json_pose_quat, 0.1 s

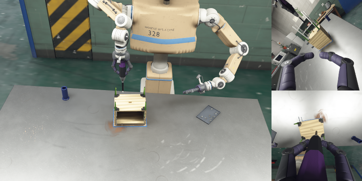R 413 -239 380, 0 3 -100, -11 -99 -3, 27, tips 0 -26 146, 0 17 146. L 312 139 159, 27 -95 -18, -72 -8 -69, 13, tips 0 15 130, 0 -14 130. Base. Camera 1726 -138 1416, -75 -1 -66, -4 100 3
{"right": {"position": [0.413, -0.239, 0.380], "rotation": [0.016, -0.998, 0.055, 0.001], "gripper": 0.027, "thumb": [0.000, -0.026, 0.146], "index": [0.000, 0.017, 0.146]}, "left": {"position": [0.312, 0.139, 0.159], "rotation": [0.162, 0.392, -0.659, 0.621], "gripper": 0.013, "thumb": [0.000, 0.015, 0.130], "index": [0.000, -0.014, 0.130]}, "base": [0.000, 0.000, 0.000]}

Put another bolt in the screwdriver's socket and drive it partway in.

{"right": {"position": [0.431, -0.267, 0.361], "rotation": [0.012, -0.999, 0.042, -0.003], "gripper": 0.012, "thumb": [0.000, 0.001, 0.135], "index": [0.000, -0.021, 0.123]}, "left": {"position": [0.319, 0.157, 0.151], "rotation": [0.051, 0.250, -0.745, 0.617], "thumb": [0.000, 0.014, 0.130], "index": [0.000, -0.014, 0.131]}}
